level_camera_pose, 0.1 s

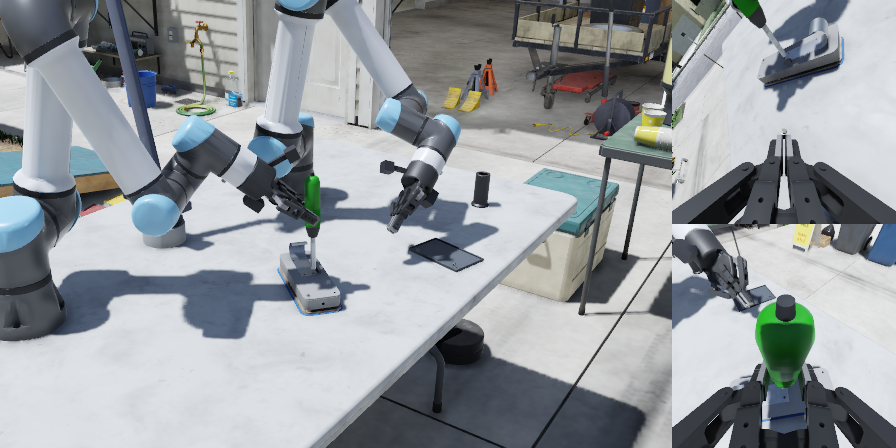R -46 585 1408, 78 61 13, 17 -1 -98, 31. L 150 661 1547, -44 58 -69, -41 56 72, 2. Camera 758, 1 40 92, 100 -2 0
R489646602578561513517499402031 L538665637456558431459556572002

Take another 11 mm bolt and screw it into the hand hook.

R489646602578561513517499402022 L536666636456554428446548569000
